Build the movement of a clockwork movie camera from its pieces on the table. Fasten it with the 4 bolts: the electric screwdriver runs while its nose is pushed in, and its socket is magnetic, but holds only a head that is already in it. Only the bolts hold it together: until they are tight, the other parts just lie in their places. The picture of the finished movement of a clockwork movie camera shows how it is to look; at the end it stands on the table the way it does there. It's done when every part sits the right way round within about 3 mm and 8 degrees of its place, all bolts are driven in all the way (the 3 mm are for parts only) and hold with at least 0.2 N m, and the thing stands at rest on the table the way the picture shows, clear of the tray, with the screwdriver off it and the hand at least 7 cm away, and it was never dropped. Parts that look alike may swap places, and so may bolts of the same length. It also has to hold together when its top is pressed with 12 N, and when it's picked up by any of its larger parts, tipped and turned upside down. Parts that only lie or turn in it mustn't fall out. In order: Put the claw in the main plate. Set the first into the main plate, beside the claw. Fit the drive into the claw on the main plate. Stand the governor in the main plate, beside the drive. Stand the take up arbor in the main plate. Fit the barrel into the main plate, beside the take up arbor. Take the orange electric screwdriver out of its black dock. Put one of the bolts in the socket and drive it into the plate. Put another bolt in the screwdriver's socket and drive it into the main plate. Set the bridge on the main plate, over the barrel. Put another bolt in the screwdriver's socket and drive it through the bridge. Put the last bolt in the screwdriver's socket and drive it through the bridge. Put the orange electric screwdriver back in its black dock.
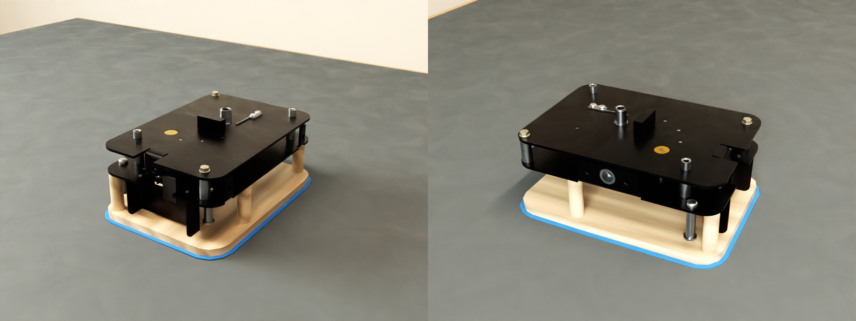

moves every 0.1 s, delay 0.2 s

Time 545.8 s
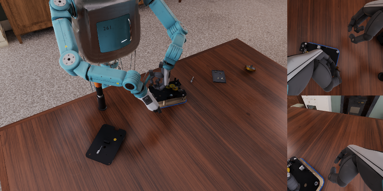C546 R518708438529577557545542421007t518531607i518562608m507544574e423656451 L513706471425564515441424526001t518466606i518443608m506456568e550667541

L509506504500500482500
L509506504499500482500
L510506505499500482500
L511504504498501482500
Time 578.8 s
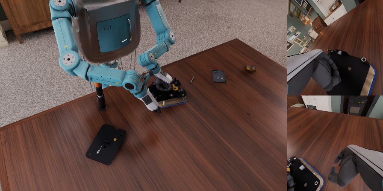C546 R518708438529577557545542421007t518531607i518562608m507544574e423656451 L531721475500600499401500514000t517464607i519446608m507457568e535682545

Lt500503500
Lm500500502
Lm500500502
Lm500500504
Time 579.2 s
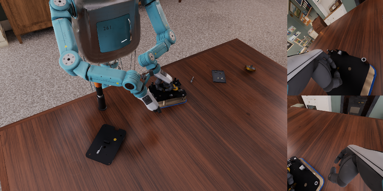C546 R518708438529577557545542421007t518531607i518562608m507544574e423656451 L531721475500600499401500514007t517469607i518438608m507457570e535682545

hold
hold
hold
hold
hold
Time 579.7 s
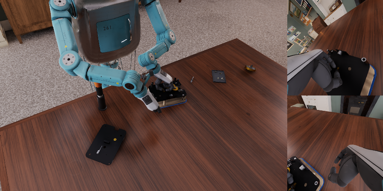C546 R518708438529577557545542421007t518531607i518562608m507544574e423656451 L531721475500600499401500514007t517469607i518438608m507457574e535682545

hold
L500499500
L500496500
L501491501
L500487500e509491494
L499484498e528470484
L500481499e540453478
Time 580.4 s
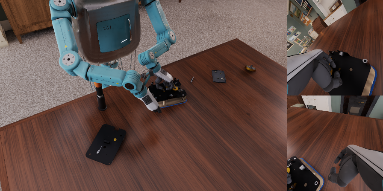C546 R518708438529577557545542421007t518531607i518562608m507544574e423656451 L531718475500600499401500514007t517469607i518438608m507457574e537680544

L502480502e531457482
L501484502e517473489
L500489501e508484493
hold
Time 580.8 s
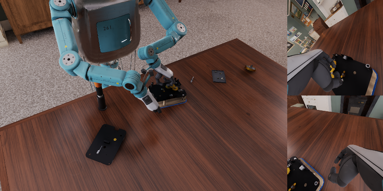C546 R518708438529577557545542421007t518531607i518562608m507544574e423656451 L531710475501600499401501514007t517469607i518438608m507457574e549664537

hold
hold
hold
hold
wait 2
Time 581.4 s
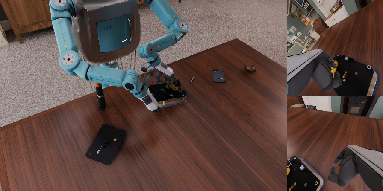C546 R518708438529577557545542421007t518531607i518562608m507544574e423656451 L531709475500600500401500514007t517469607i518438608m507457574e550662537

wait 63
L500500500500502500500t500501499i499498499
L500500500500505500500
L500500500500510500500
L500500500500514500500t500501500
L500499499499517500500
L500499499499518500500
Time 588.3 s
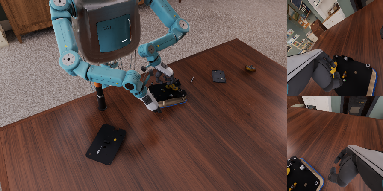C546 R518708438529577557545542421007t518531607i518562608m507544574e423656451 L531709475500600500403500525008t517470606i518436607m507457574e553661539

L500499500500518500500e514491511
L501499500499518501500
L501500500499518501500
L500500500499518500500
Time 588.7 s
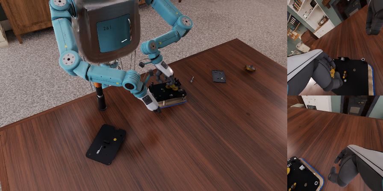C546 R518708438529577557545542421007t518531607i518562608m507544574e423656451 L531709475500600499413501550009t517470606i518436607m507457574e559658544

L500500500499519500500
L500500500500519501500
L500499499500518501500e511490512
L500499499499518500500
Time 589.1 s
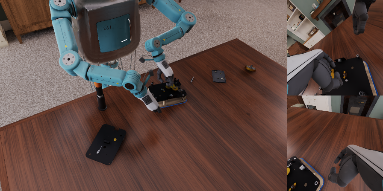C546 R518708438529577557545542421007t518531607i518562608m507544574e423656451 L531709475499600498431501572009t517470606i518436607m507457574e563656549

L500500500499518500500
L500500500499518501500
L500499500499518501500
L500499500499518501500
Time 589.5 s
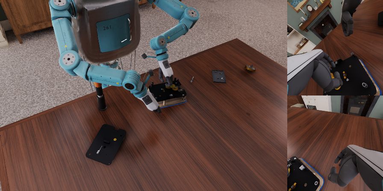C546 R518708438529577557545542421007t518531607i518562608m507544574e423656451 L531709474498600497453502588009t517470606i518436607m507457574e567652555

L501500500499518501500
L501500500499518500500e508489507
L501500500499518500500
L500500499500518501500
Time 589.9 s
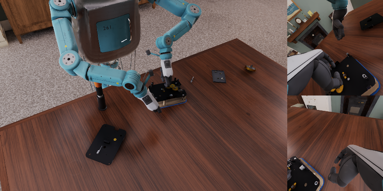C546 R518708438529577557545542421007t518531607i518562608m507544574e423656451 L531708474497600497478503598009t517470606i518436607m507457574e571648559

L500500499500518501500
L500500500500518500500
L500500500499519500500
L500500500499519501500
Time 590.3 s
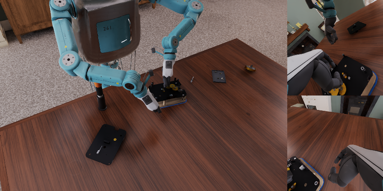C546 R518708438529577557545542421007t518531607i518562608m507544574e423656451 L530708474496600497506503600009t517470606i518436607m507457574e573644560

L500499500499518501500
L500499499500518500500e501486494
L500500499500518500500
L500500499499518500500
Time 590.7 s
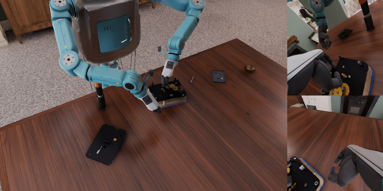C546 R518708438529577557545542421007t518531607i518562608m507544574e423656451 L530708474494600497533505594009t517470606i518436607m507457574e574639559

L500500500499519500500
L501499500499519500500
L500500500500519500500
L499500500500519500500
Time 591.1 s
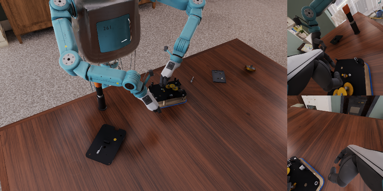C546 R518708438529577557545542421007t518531607i518562608m507544574e423656451 L530708474494600497557506582009t517470606i518436607m507457574e573638557

L500500499499518501500
L500500499499518501500e495505489
L500500500499519500500
L500500499499519499500
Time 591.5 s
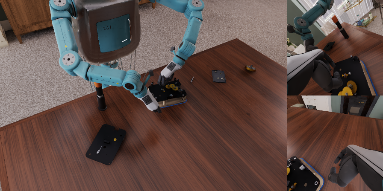C546 R518708438529577557545542421007t518531607i518562608m507544574e423656451 L530708474492600499577507563009t517470606i518436607m507457574e571642553

L500500499499518500500
L499500500500518500500
L499500500500518500500
L500500499499518500500
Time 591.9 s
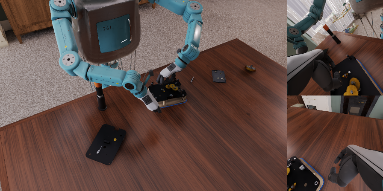C546 R518708438529577557545542421007t518531607i518562608m507544574e423656451 L530708474492600499592508539009t517470606i518436607m507457574e568644547

L500500500499518500500
L500500500500518500500
L500500499500519500500e487497480
L500499499500519500500
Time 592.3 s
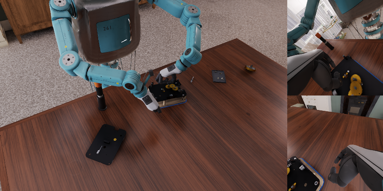C546 R518708438529577557545542421007t518531607i518562608m507544574e423656451 L530708474491600500599509512009t517470606i518436607m507457574e563645540

L500499499499518499500
L500499499499517499500
L500500499500514500500
L500500500500510500500
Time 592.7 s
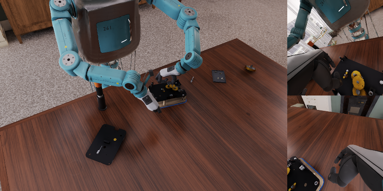C546 R518708438529577557545542421007t518531607i518562608m507544574e423656451 L530707474492600501598508484009t517470606i518436607m507457574e557644532

L500500500500506500500
hold
hold
hold
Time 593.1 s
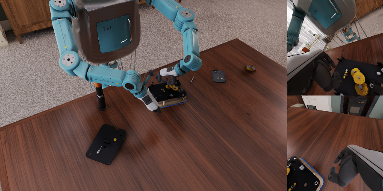C546 R518708438529577557545542421007t518531607i518562608m507544574e423656451 L530707473492600502595509471009t517470606i518436607m507457574e554644529

hold
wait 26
L500503500
L499509501500501499500
L498516501
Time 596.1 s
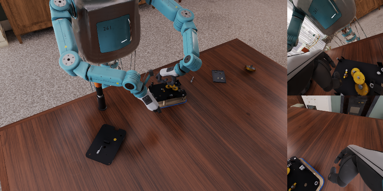C546 R518708438529577557545542421007t518531607i518562608m507544574e423656451 L530708473492600503596509472009t517470606i518436607m507457574e554644529

L498520501
L498521501499500500500
L498517500
L499515500
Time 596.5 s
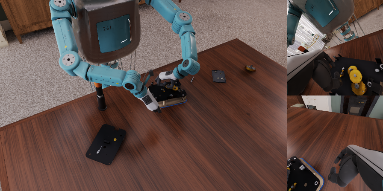C546 R518708438529577557545542421007t518531607i518562608m507544574e423656451 L529716474493600502595508471009t517470606i518436607m507457574e552648528

L499513500
L499511500
L500508500
L500504500
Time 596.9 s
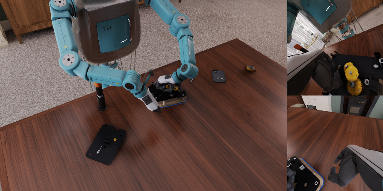C546 R518708438529577557545542421007t518531607i518562608m507544574e423656451 L529722474493600502595508471009t517470606i518436607m507457574e549651527

hold
hold
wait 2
L500500500e493515504
hold
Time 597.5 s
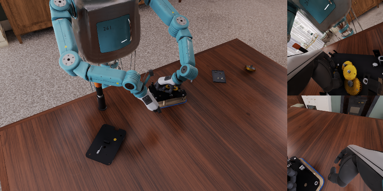C546 R518708438529577557545542421007t518531607i518562608m507544574e423656451 L529723474493600502595508471009t517470606i518436607m507457574e548652527

hold
hold
hold
hold
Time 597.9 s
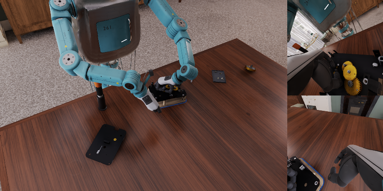C546 R518708438529577557545542421007t518531607i518562608m507544574e423656451 L529723474493600502595508471009t517470606i518436607m507457574e546656528

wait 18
Lt500496500i500503500
Lt500495500i500504500
Li500504500
Li500505500
Lt500502500i500505500
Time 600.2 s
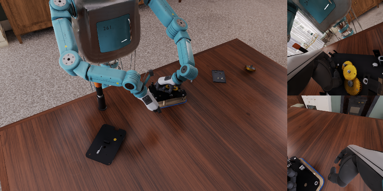C546 R518708438529577557545542421007t518531607i518562608m507544574e423656451 L529723474493600502595508471004t517466606i518439608m507457574e546656528

Lt500504500
Lt500502500i500500499
Lt500498499i500501499m500500498
Lm500500497
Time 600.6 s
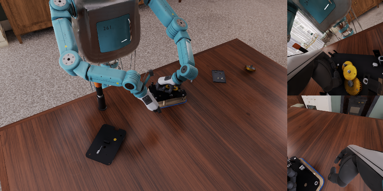C546 R518708438529577557545542421007t518531607i518562608m507544574e423656451 L529723474493600502595508471004t517469606i518443608m507457574e546656528

Lm500500497
Li500502500m500500497
Lm500500497
Lt500499500
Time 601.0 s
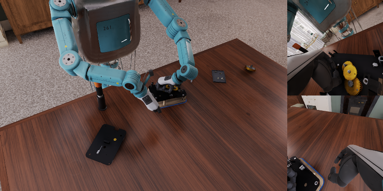C546 R518708438529577557545542421007t518531607i518562608m507544574e423656451 L529722474493600502595508471001t517466605i519444607m507456571e546656528

Li500501500
Lt500498500m500500499
Li500501500
hold
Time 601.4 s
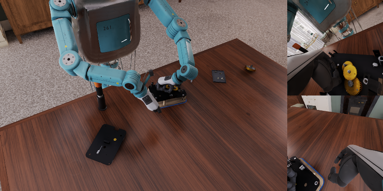C546 R518708438529577557545542421007t518531607i518562608m507544574e423656451 L529722474493600502595508471000t517466606i519444607m507456569e546656528

Lt501498499i500501500
hold
hold
hold
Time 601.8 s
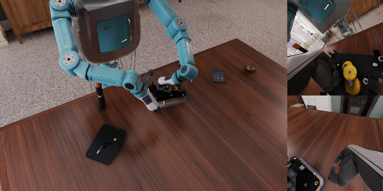C546 R518708438529577557545542421007t518531607i518562608m507544574e423656451 L529722474493600502595508471000t518465606i519445607m507456568e546656528

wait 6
Lt500498499
hold
hold
hold
hold
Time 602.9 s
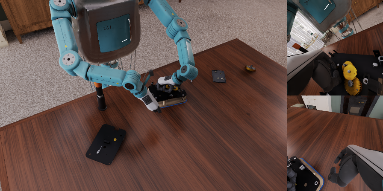C546 R518708438529577557545542421007t518531607i518562608m507544574e423656451 L529722474493600502595508471000t517465606i519445607m507456568e546656528

hold
L500499500
R500499501497497501500 L500494500
R501497502494495503500 L501487500500499500500
R502496504492492504500 L503482499500496500500i500502500
R502495505490490505500 L506481498501492500500
